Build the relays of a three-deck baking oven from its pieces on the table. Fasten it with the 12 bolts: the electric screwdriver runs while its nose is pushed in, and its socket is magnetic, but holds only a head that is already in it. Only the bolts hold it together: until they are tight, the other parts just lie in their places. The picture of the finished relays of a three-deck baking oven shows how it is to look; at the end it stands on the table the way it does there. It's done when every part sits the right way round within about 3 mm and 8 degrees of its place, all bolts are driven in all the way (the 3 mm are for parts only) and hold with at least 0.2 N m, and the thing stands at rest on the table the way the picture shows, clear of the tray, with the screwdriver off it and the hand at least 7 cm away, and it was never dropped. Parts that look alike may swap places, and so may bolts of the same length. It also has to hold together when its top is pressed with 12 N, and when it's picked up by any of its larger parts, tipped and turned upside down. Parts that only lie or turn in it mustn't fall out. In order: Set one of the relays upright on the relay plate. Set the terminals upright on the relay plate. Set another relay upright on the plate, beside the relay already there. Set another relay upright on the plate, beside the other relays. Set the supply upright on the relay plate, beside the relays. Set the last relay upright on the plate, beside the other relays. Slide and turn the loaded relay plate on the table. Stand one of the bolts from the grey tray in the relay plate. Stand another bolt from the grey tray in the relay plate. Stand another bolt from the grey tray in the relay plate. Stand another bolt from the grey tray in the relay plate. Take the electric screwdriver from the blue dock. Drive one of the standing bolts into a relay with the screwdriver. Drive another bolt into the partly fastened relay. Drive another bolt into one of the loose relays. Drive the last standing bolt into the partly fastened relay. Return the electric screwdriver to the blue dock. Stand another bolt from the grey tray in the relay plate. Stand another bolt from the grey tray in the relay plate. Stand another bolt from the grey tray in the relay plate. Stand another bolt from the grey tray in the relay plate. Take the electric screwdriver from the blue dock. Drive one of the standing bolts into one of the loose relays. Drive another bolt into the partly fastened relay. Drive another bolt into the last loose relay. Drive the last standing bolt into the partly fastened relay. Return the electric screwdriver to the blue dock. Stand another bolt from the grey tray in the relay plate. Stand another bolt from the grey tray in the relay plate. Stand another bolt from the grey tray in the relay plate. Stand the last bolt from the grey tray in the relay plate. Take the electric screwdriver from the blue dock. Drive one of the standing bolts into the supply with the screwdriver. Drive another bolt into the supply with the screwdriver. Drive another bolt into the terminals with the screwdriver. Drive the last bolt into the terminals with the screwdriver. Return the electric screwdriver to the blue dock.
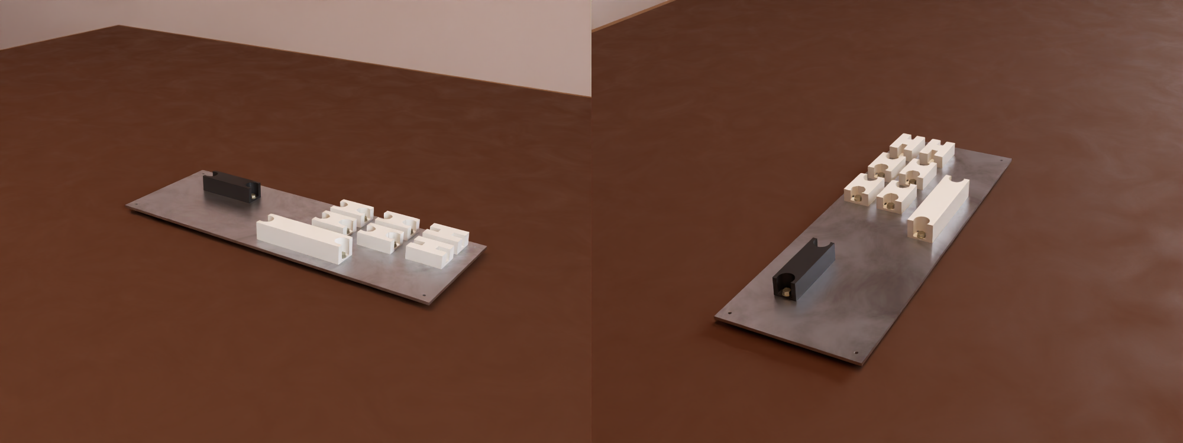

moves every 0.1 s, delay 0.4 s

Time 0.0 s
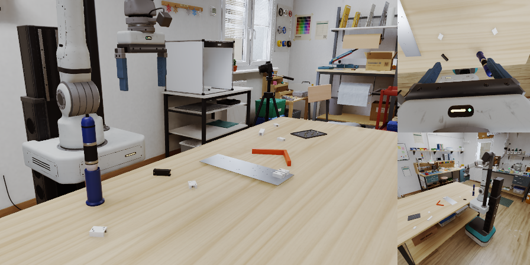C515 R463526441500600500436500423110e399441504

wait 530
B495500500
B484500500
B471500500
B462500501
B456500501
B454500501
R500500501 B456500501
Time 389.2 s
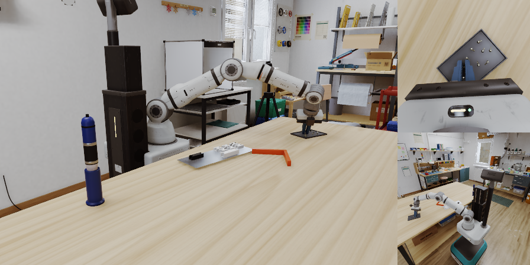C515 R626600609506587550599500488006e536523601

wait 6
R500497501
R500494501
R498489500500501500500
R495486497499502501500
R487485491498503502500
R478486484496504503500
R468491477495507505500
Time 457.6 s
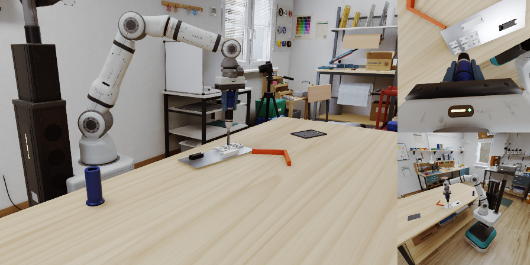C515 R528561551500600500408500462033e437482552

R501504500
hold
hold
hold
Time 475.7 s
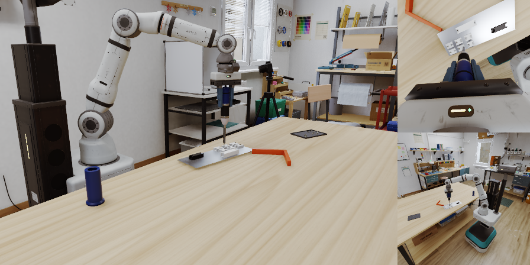C515 R523556547500600500408500461033e432479551

R499504499
R499504499
R500499500
hold
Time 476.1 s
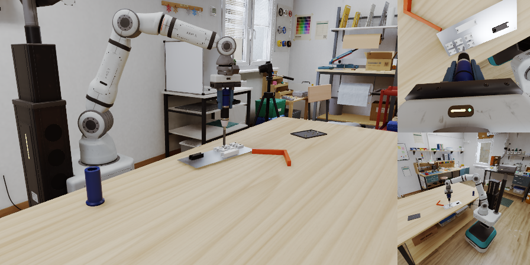C515 R523559547500600500408500461033e432480551

hold
hold
hold
hold
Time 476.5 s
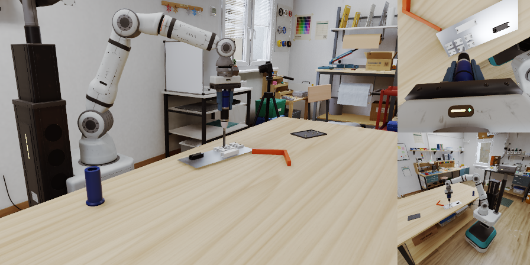C515 R523559547500600501408501462033e432479551

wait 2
R499499499
hold
R499500500
R499501501
R499503500
R500504500
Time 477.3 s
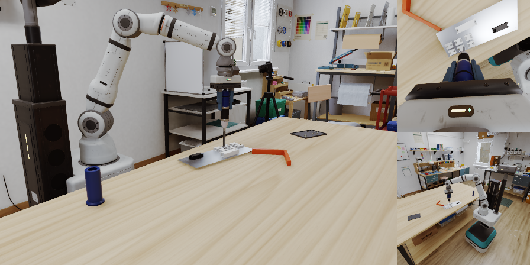C515 R523559547500600500408500461033e432480551

R500503500
R500499500
hold
hold
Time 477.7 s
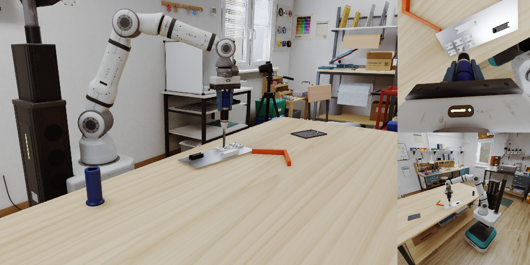C515 R523560547501600500408501461033e432479551

hold
hold
hold
hold
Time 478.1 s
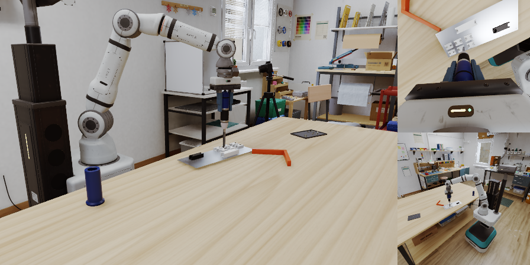C515 R523561547500600500408500462033e432480551

hold
R499501500
R499502500
R500503500
R500503500
R500503500
R499503500
R500504500
hold
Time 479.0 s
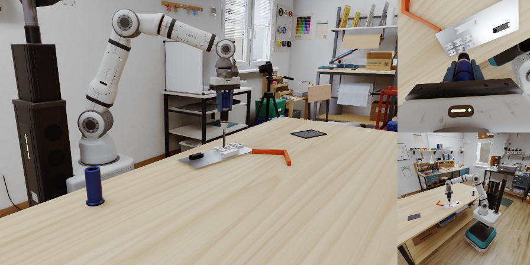C515 R523561547501600500408501462033e432480551

hold
hold
R499504500
hold
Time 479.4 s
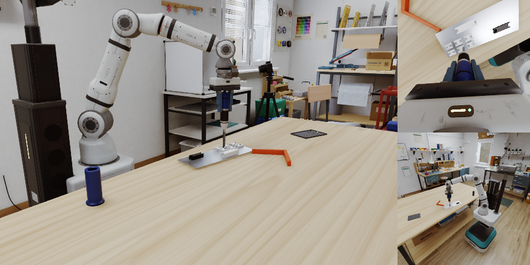C515 R523561547501600500408501461033e432480551

hold
hold
R500504500
hold
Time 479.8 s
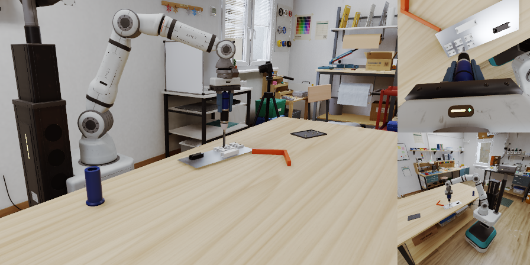C515 R523561547501600500408501461033e432480551

hold
R500504500
hold
hold
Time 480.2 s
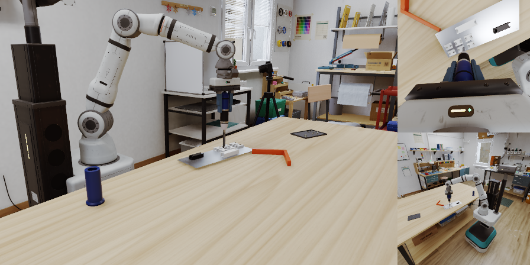C515 R523562547501600500408501461033e432480551

hold
R500504500
hold
hold
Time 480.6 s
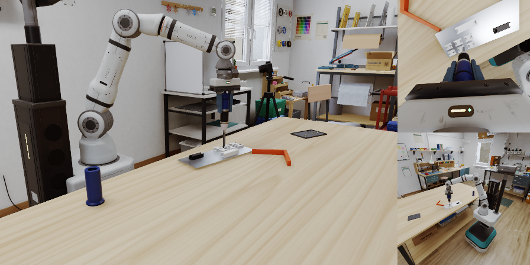C515 R523562547501600500408501461033e433480551

R500504501
hold
hold
R499504500
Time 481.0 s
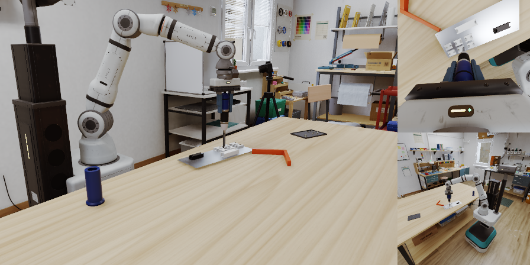C515 R523562547500600500408501461033e433480551

hold
R500504500
R500504500
hold
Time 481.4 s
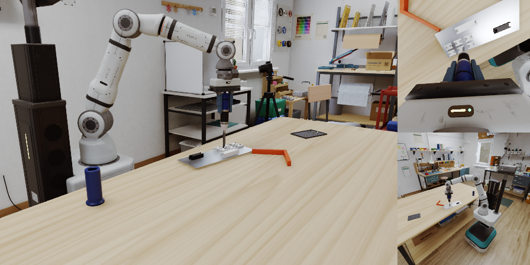C515 R523562547500600500408500461033e433480551

hold
R500504500
R500505500
hold
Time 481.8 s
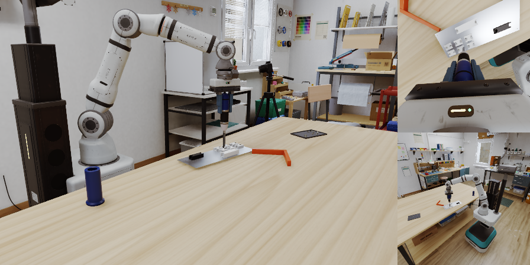C515 R523562547500600500408500461033e433480551

hold
hold
hold
hold
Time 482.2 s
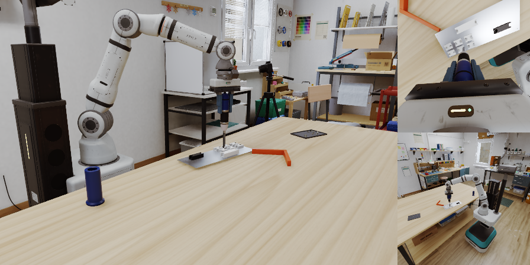C515 R523562547500600500408500461033e433480551

R500503500
R499501501
R499499501
R497499499502500499500
R495500496503500498500
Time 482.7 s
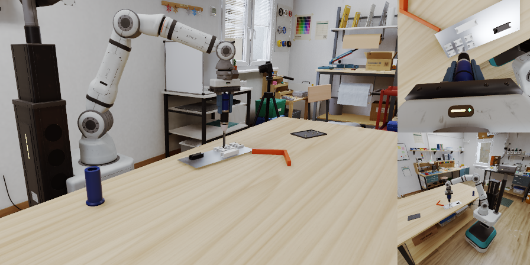C515 R523563547501600500408501461033e433480551

R491501493505500496500
R489501492506500494500
R487502490507500493500
R486503489508500492500
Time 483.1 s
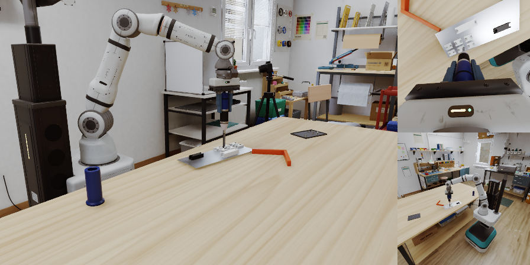C515 R522562547502600501408502461033e432479551

R486504488508500492500
R486505488508500492500
R487505489507500493500
R487505491506500493500
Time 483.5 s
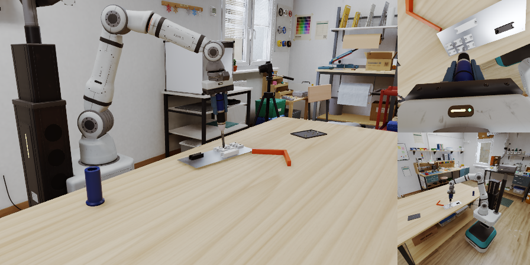C515 R518562543514598511409517462033e423476549

R490505493505500494500
R492504495504500496500
R497500497502500499500
R499495499
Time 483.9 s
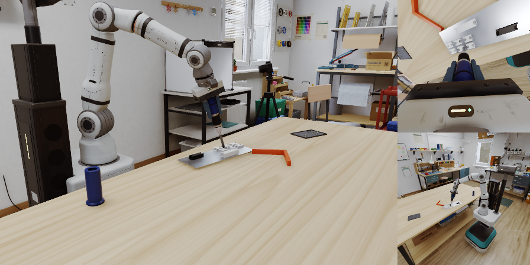C515 R513564539528593524413535466033e414474547

R501489500
R500486500
R500490500
hold
